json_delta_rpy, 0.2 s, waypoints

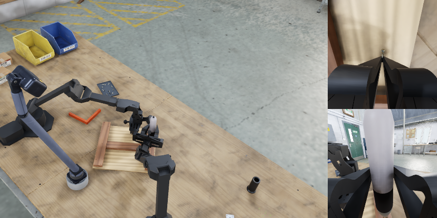R 396 -112 189, 89 45 1, 45 -89 0, 32. L 406 25 18, -1 1 -100, 79 61 0, 2. Camera -453 -778 1339, 59 43 -69, 66 -74 10

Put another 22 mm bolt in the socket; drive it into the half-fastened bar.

{"right": {"position": {"x": -0.5, "y": -2.3, "z": 12.8}, "rotation": {"roll": 1.0, "pitch": -0.7, "yaw": -0.3}, "grip": 0.34}, "left": {"position": {"x": 0.0, "y": 0.0, "z": -0.1}, "rotation": {"roll": 0.0, "pitch": -0.1, "yaw": 0.0}, "grip": 0.00}}
